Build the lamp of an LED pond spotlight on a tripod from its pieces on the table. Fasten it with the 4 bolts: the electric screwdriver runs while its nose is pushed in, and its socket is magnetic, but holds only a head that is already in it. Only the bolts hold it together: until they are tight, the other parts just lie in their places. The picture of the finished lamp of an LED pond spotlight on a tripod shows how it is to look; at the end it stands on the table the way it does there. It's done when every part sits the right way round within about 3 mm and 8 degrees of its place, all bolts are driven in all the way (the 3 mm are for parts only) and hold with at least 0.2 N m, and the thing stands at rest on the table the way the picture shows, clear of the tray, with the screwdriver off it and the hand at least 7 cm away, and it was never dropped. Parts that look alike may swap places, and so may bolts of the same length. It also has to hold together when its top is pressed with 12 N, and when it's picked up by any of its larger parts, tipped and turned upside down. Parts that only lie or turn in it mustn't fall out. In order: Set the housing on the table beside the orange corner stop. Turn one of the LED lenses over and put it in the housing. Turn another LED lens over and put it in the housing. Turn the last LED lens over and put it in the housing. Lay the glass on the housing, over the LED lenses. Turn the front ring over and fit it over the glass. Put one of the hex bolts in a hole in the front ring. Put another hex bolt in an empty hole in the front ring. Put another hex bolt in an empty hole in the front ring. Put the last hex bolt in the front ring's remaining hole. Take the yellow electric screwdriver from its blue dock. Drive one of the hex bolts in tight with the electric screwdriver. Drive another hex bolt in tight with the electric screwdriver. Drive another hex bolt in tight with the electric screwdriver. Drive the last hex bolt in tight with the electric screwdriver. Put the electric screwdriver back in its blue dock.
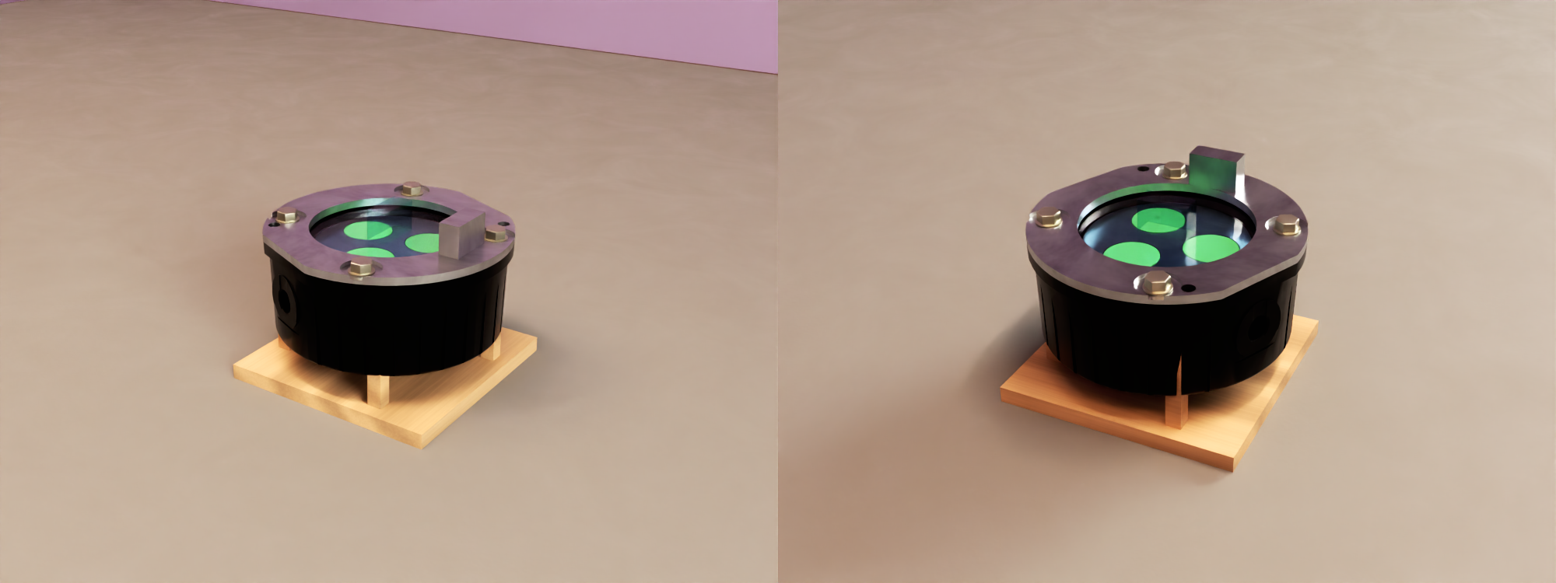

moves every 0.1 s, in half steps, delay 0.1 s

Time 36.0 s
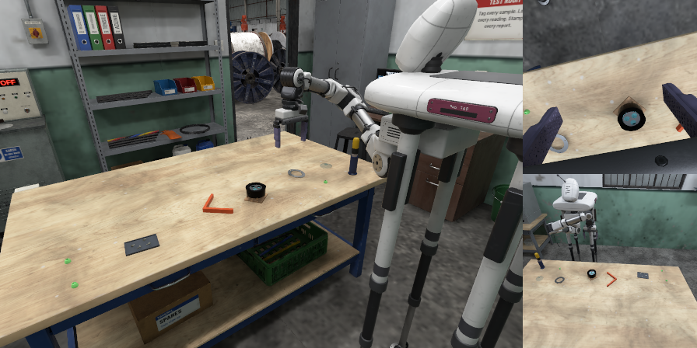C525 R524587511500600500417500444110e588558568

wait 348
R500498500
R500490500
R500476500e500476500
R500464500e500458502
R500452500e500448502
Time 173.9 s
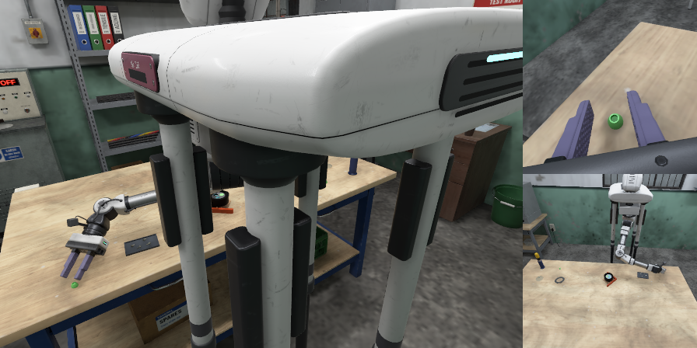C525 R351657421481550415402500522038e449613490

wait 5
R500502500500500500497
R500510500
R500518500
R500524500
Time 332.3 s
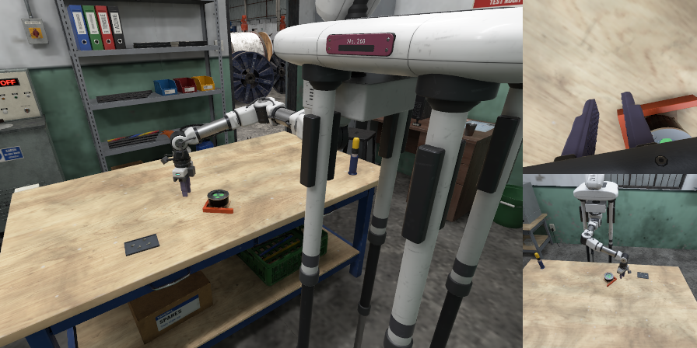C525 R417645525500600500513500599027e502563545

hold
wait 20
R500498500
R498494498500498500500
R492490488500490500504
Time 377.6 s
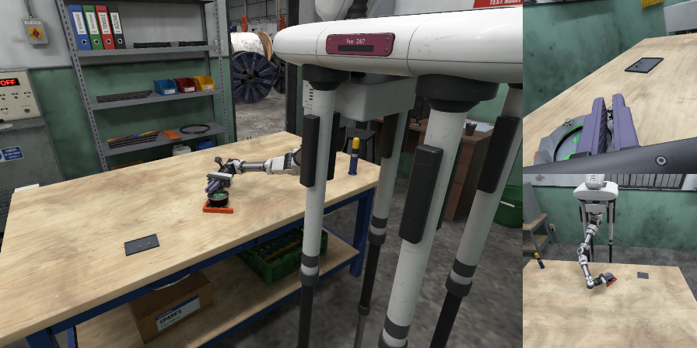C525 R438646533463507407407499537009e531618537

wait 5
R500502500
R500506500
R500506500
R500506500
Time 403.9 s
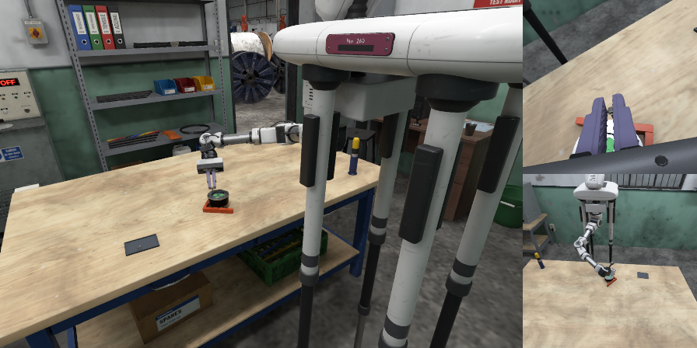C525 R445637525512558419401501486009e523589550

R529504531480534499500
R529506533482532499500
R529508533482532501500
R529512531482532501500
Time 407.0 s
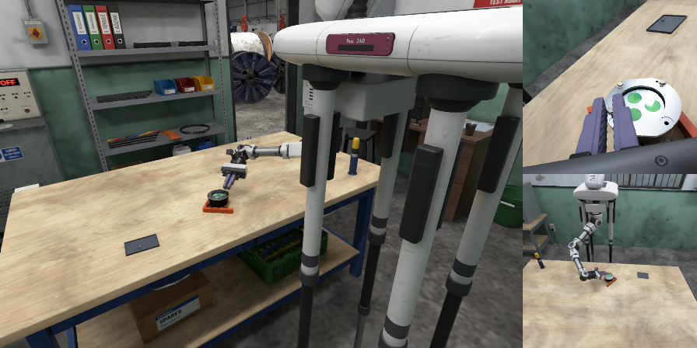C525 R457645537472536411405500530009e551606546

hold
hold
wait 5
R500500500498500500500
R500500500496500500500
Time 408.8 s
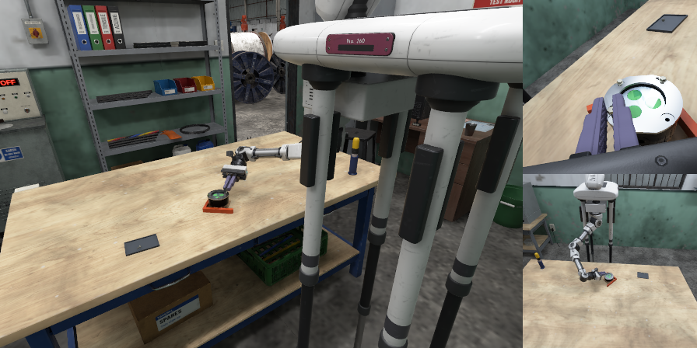C525 R457646537472534410405501530009e550606546

R500506500
R500508500
R500506500
R500506500
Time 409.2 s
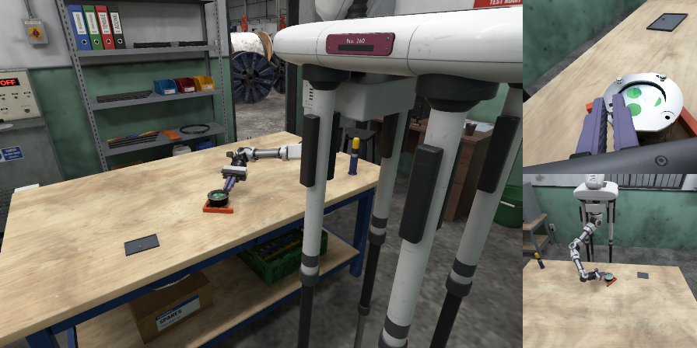C525 R457647537472534410405501530009e550607545

R500506500
R500506500
R500506500
R500506500
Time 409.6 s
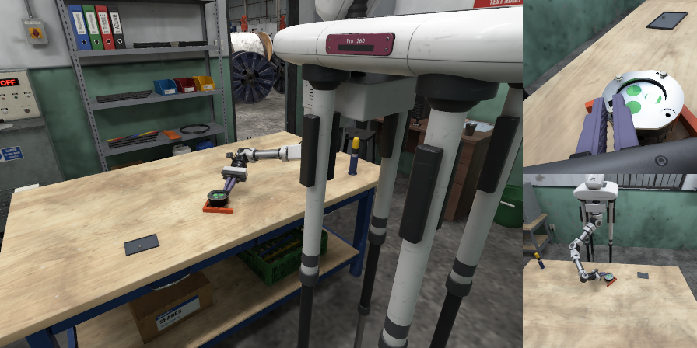C525 R457648537472534410405501530009e550607545

R500506500
R500506502
R500508502
hold
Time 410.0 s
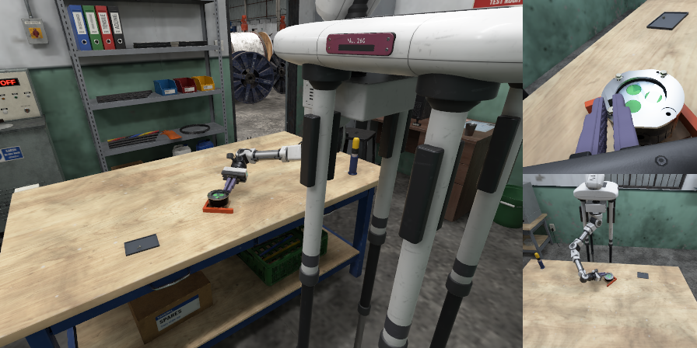C525 R457649537472533410405501530009e549608545

hold
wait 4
Re498528484
hold
R500506500
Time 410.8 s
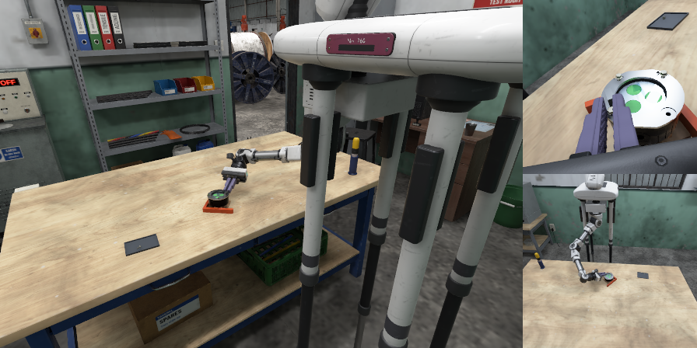C525 R457649537472533410405501530009e549611543

R500500500
R500498500502500498514
R500498500500500498507
R500498500
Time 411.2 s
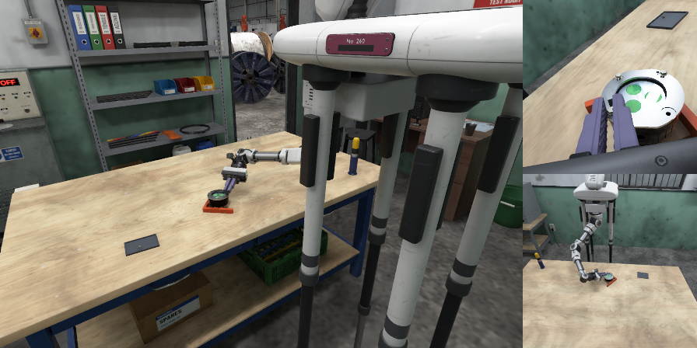C525 R457649537472534410405501530009e549611543

hold
hold
hold
hold
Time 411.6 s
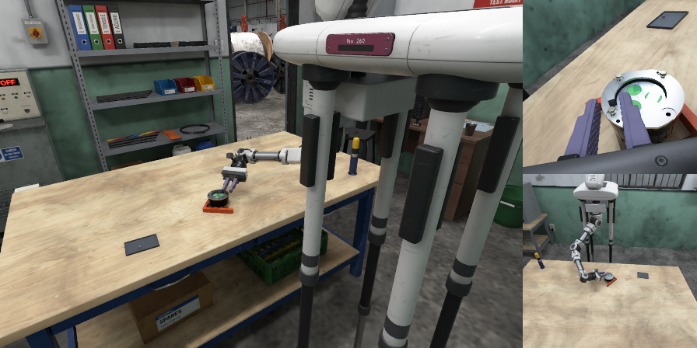C525 R457648537472534410405502530023e549611543

hold
hold
hold
hold
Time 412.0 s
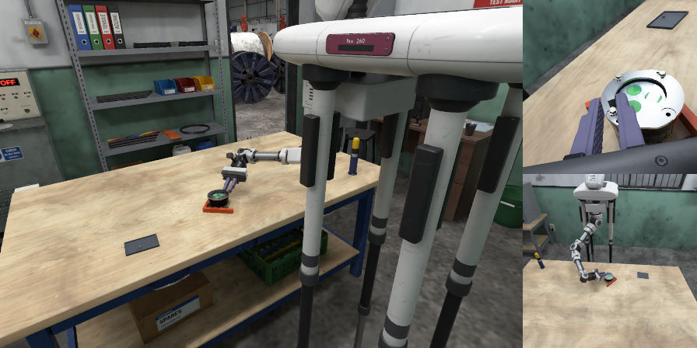C525 R457648537472534410405502530016e549611543

hold
hold
hold
hold
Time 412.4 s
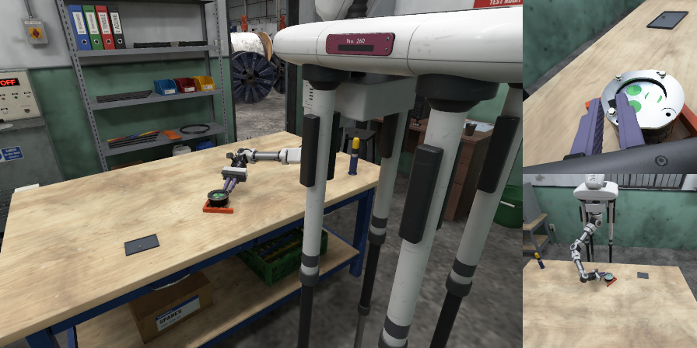C525 R457648537472534410405502530016e549611543

hold
hold
hold
hold
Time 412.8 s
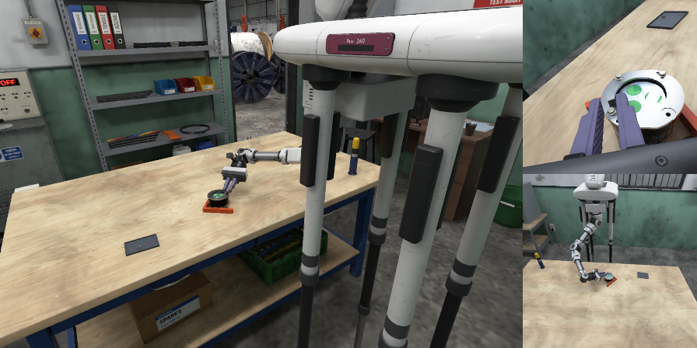C525 R457648537472534410405502530016e549611543

hold
hold
hold
hold
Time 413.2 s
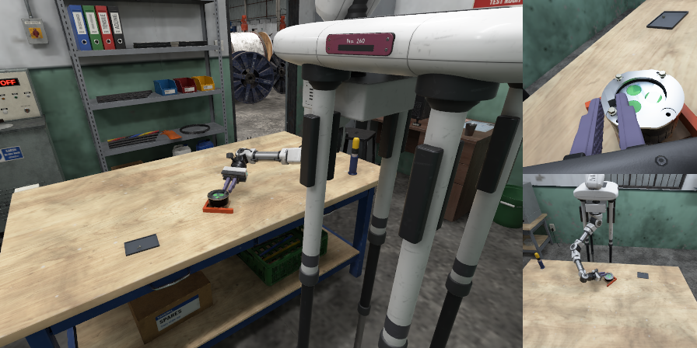C525 R457648537472534410405502530016e549611543

hold
hold
hold
hold
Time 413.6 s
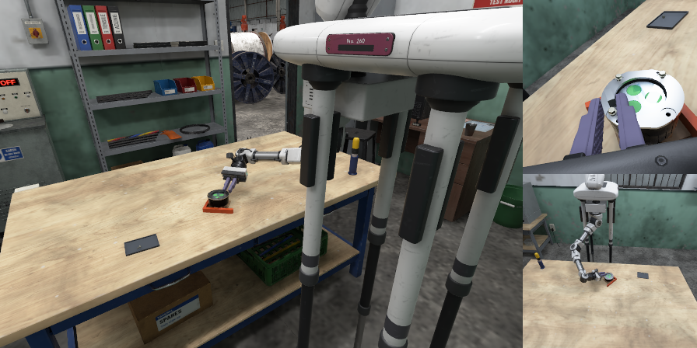C525 R457648537472534410405502530016e549611543

hold
hold
hold
hold
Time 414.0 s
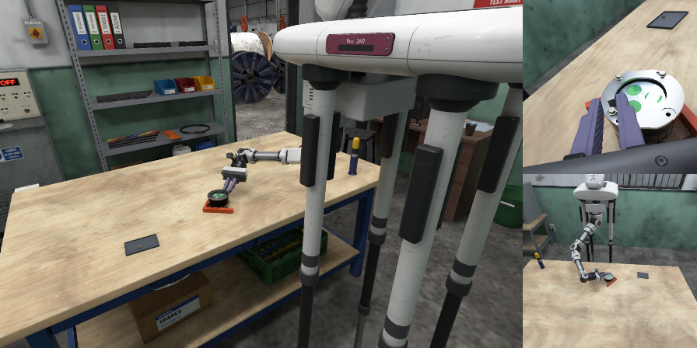C525 R457648537472534410405502530016e549611543

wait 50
R500498500
R500494500
R498488500502502500504
R488478498504508500500
R476472493506516498500
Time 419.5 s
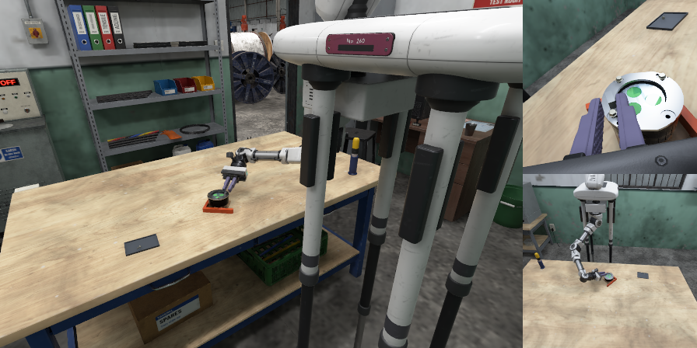C525 R457647537472535411405501531016e550611543

R462478489508526496500
R452488485510534494506
R451494482510538494500
R453494483510538494500
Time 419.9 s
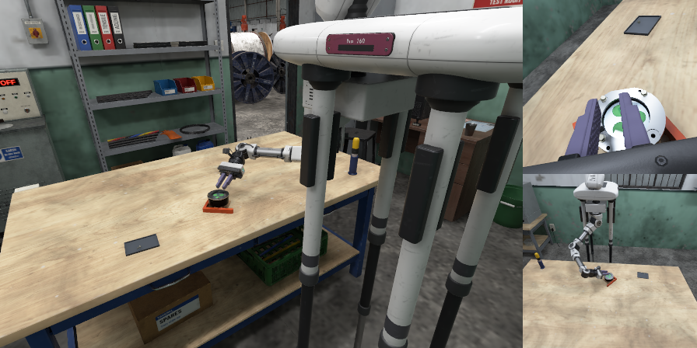C525 R448643534455542421414502550022e557611542

R453494483510536492500
R453496483510536492505
R455498483510538492500
R457498483510538490500
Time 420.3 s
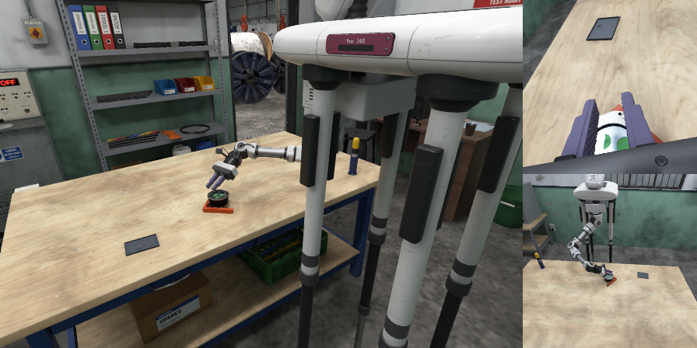C525 R439642531440549437428502569027e561610542

R459498481508536490500
R459498481506536490505
R459500481506538488500
R461498481506538488503
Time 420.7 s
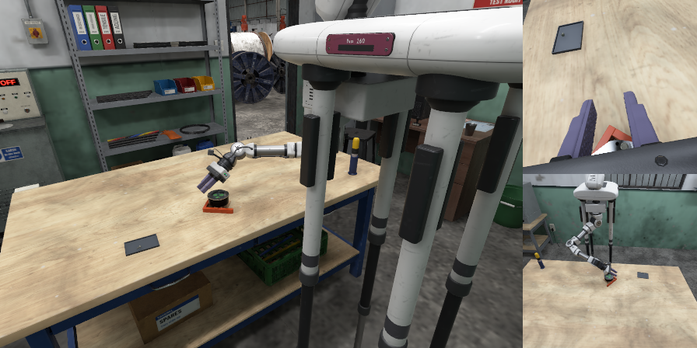C525 R428641526429559461453501588032e560601547

R463498479504536488500e459470519
R463498479504536488500
R463498481504538488500
R463498481502538486505
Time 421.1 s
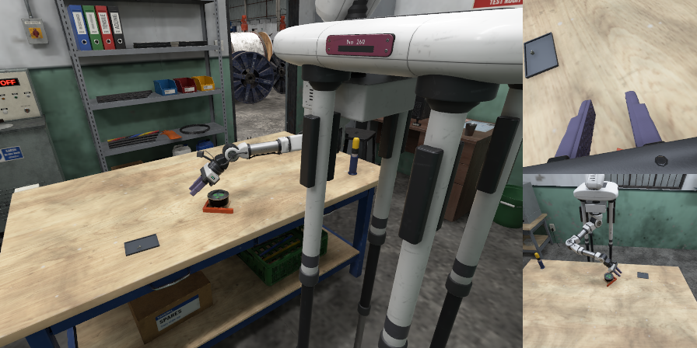C525 R421641522427565480475501597035e553597550

R465498483500538486500
R467500481500538488500
R469500479500538488500
R469500477500538486505
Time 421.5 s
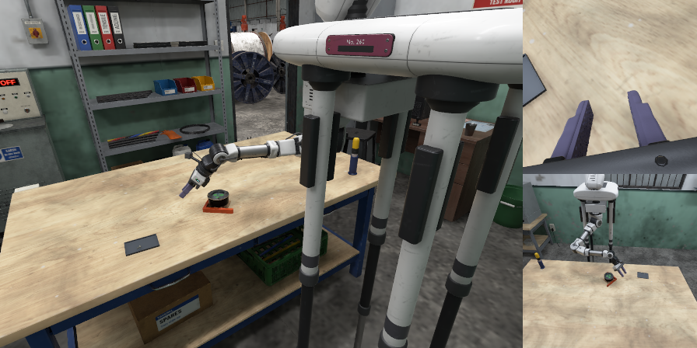C525 R413641518431573501502501600040e539603547

R471502477498536486500
R473502477496536488500
R473502477496538488500
R471502475496536488505
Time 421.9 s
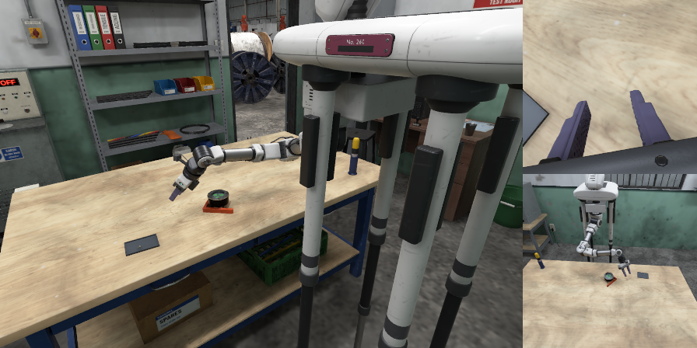C525 R406641513443580519533501594045e517605542

R473502475496536488500
R477502477494536488500
R477502475492536490500
R479502475492536490505
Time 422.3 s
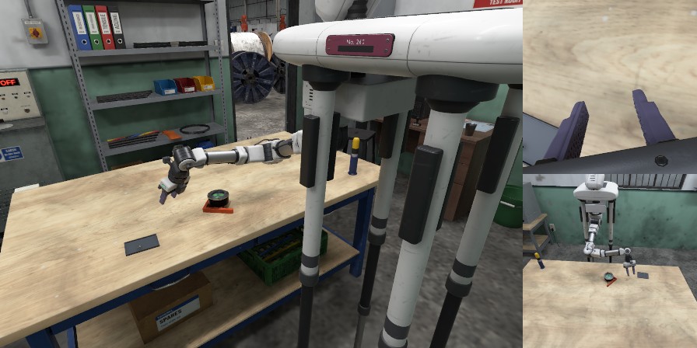C525 R401641508455585529555501584050e505605536

R479502473492536490500e435470468
R479502473492536490500e437460472
R481502475490536492500e443458472
R483504475490536492500
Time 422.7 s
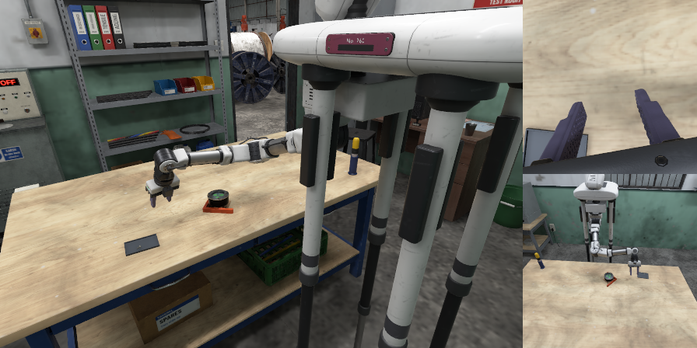C525 R396642502472590534578500563055e488598527

R483502475490536494500
R485504472488536494504
R485504474488536494500
R485504474488536496500
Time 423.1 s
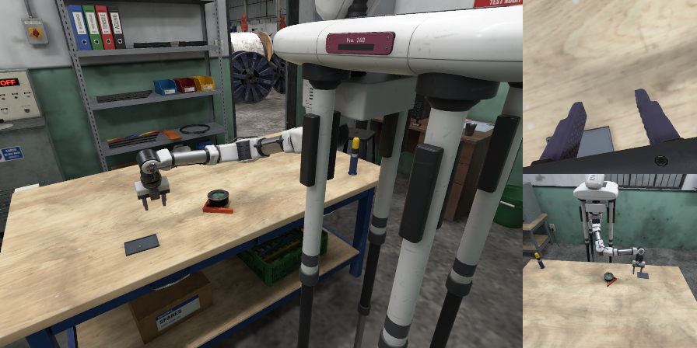C525 R392643496486594531592500539055e479596518

R487504472488536498500
R489504472486536498504
R489506472486536498500
R489506472488536498500
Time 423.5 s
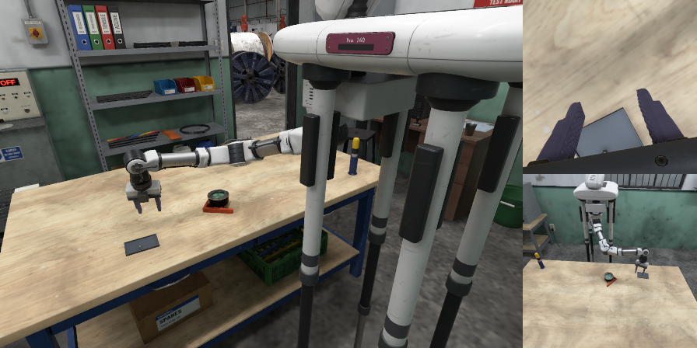C525 R389644490497597524599500513059e473596511

R491506472488534500500
R493506472488534502500
R495508472486536502503
R495508470486536502500
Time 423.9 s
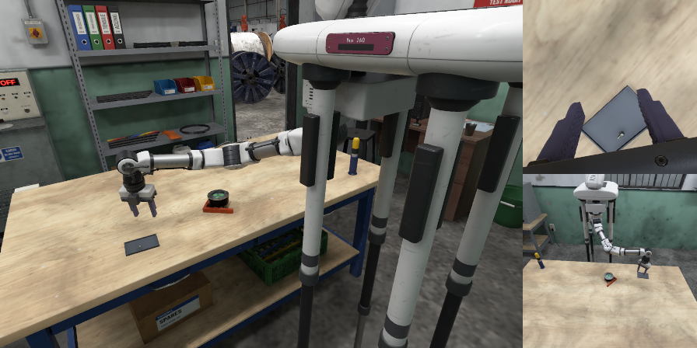C525 R388645484502599515599500486059e471597505

R495510472488536504500
R497510470488536506500
R499510470488536506495
R499512470488536506500
